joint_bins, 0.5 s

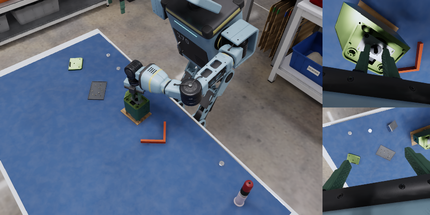R joints 11 125 39 115 -47 97 -137, 341 -327 479, 0 0 -100, 0 100 0, 110. L joints 100 12 -90 88 -100 88 -77, 473 4 146, -1 0 -100, -45 89 1, 24. Torso joints 455. Base. Camera 1017 871 1329, -40 -48 -78, -78 63 1

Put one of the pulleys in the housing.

128 128 128 128 128 128 128 255 133 162 133 166 133 135 143 68 128 128 128 128
